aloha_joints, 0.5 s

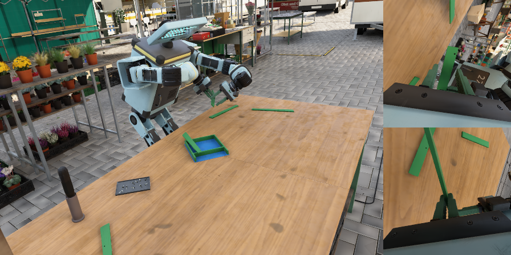R joints 122 15 -100 130 -128 80 1, 404 33 924, 51 27 -82, 71 41 58, 6. L joints 104 11 -79 63 -51 98 -4, 458 -23 929, -71 -41 -57, -50 -29 82, 42. Torso joints 394. Base. Camera 1301 -1357 1484, -56 72 -41, 81 58 -9
[1.816, 0.184, -1.386, 1.106, -0.889, 1.704, -0.070, 0.39, 2.135, 0.270, -1.744, 2.261, -2.232, 1.394, 0.009, 0.06, 0.394, 0.000, 0.000, 0.000]

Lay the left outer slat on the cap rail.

[1.809, 0.185, -1.390, 1.125, -0.895, 1.689, -0.059, 0.39, 2.135, 0.270, -1.744, 2.261, -2.232, 1.395, 0.009, 0.00, 0.394, 0.000, 0.000, 0.000]
